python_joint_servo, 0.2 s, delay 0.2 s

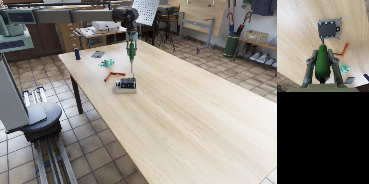R joints 50 94 262 262 0 -94 69, 675 -756 1009, -1 1 -100, -87 49 1, 31. Torso joints 680. Base. Camera 128 -1711 1428, 44 71 -55, 85 -53 1
arm.servo_j([0.879, 1.640, 0.262, 0.262, 0.000, -1.646, 1.202])
arm.gripper.move(0.031)
torso.move(0.680)
base.move(0.000, 0.000, 0.000)

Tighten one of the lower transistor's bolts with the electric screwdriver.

arm.servo_j([0.880, 1.634, 0.264, 0.264, 0.000, -1.636, 1.201])
arm.gripper.move(0.000)
